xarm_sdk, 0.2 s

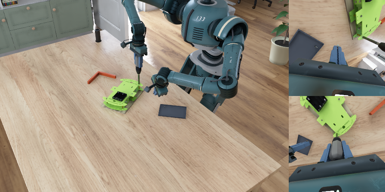R 400 -100 189, 1 0 -100, 2 -100 0, 32. L 391 66 88, -13 -48 -87, -13 -86 50, 2. Base. Camera 1107 1067 1017, -43 -67 -61, -84 54 0
right.set_servo_cartesian([399.7, -99.5, 188.8, -179.8, -0.5, 0.9])
right.set_gripper_position(251)
left.set_servo_cartesian([391.1, 66.3, 87.9, 150.1, 2.7, -10.4])
left.set_gripper_position(14)
base.move(0.0, 0.0, 0.0)

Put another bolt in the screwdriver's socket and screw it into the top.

right.set_servo_cartesian([399.2, -100.3, 184.1, -179.9, -0.4, 0.9])
right.set_gripper_position(3)
left.set_servo_cartesian([417.6, 38.0, 89.6, 147.7, -9.5, -25.1])
left.set_gripper_position(0)
base.move(-0.1, -0.2, 0.0)
